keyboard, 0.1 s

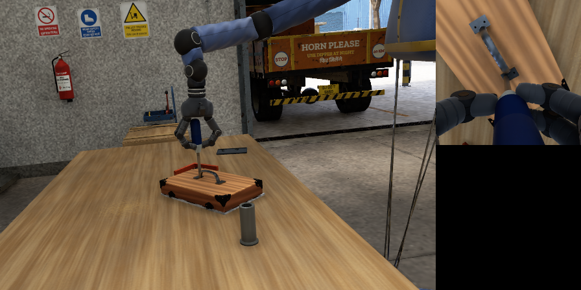R -92 300 1276, -6 100 1, -98 -6 -21, 18, tips 0 -21 157, 15 17 159, -15 22 159. Base. Camera 1222, -2 23 97, 100 8 0

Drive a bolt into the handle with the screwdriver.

> f2 x15
